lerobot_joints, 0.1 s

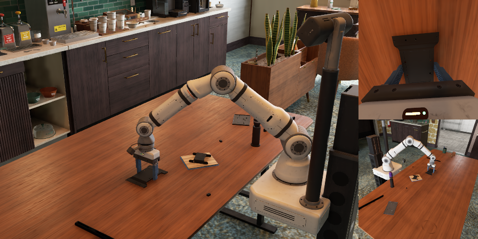R joints -32 45 85 0 50 -58, 584 330 17, 0 0 -100, 100 -1 0, 80. Torso joints 380. Base. Camera -446 1516 930, 54 -75 -39, -81 -58 0
{"j1.pos": -32.2, "j2.pos": 44.8, "j3.pos": 84.8, "j4.pos": 0.3, "j5.pos": 50.1, "j6.pos": -57.5, "grip.pos": 72, "t1.pos": 380.0, "forward.pos": 0.0, "left.pos": 0.0, "turn_left.pos": 0.0}

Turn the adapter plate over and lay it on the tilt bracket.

{"j1.pos": -32.2, "j2.pos": 43.7, "j3.pos": 84.8, "j4.pos": 0.2, "j5.pos": 51.2, "j6.pos": -57.4, "grip.pos": 63, "t1.pos": 380.0, "forward.pos": 0.0, "left.pos": 0.0, "turn_left.pos": 0.0}
